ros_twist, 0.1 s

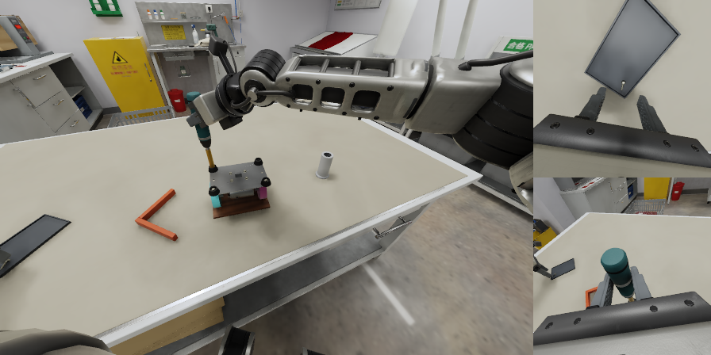R 475 259 253, 30 82 -49, 94 -34 0, 30. L 148 634 49, 0 0 -100, 37 -93 0, 56. Base. Head 13 42. Camera 121 18 423, 73 17 -67, 22 -98 0

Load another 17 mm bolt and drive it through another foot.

right_twist: {linear: {x: 0.000, y: 0.000, z: 0.000}, angular: {x: 0.00, y: 0.00, z: 0.00}}
right_gripper: {position: 0.021}
left_twist: {linear: {x: 0.000, y: 0.000, z: 0.000}, angular: {x: 0.00, y: 0.00, z: 0.00}}
left_gripper: {position: 0.056}
cmd_vel: {linear: {x: 0.000, y: 0.000}, angular: {z: 0.00}}
head: {pan: 0.00, tilt: 0.00}
